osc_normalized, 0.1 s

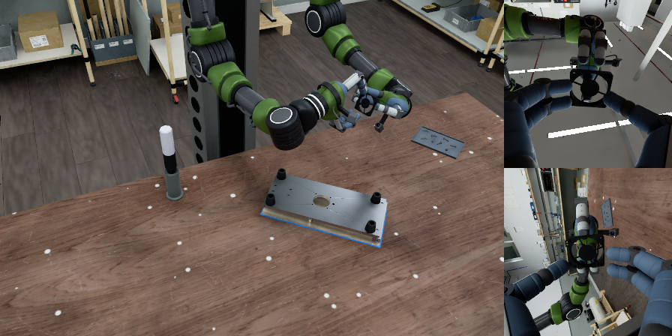R 548 -24 1064, 3 92 -39, 6 -40 -92, 44, tips 0 -31 129, 12 30 131, -12 30 130. L 547 -1 1058, -4 -92 39, 100 -1 7, 36, tips 0 27 128, 12 -26 130, -12 -27 130. Base. Camera 1125 -775 1683, -59 44 -68, 58 81 2

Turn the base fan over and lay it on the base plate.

[0.000, 0.024, -0.011, 0.000, 0.000, 0.000, 0.31, 0.000, 0.000, 0.000, 0.000, 0.000, 0.000, 0.000, 0.000, 0.000, 0.000, 0.000, 0.000, 0.000, 0.000, 0.000, 0.67, 0.000, 0.000, 0.000, 0.000, 0.000, 0.000, 0.000, 0.000, 0.000, 0.000, 0.000, 0.000]
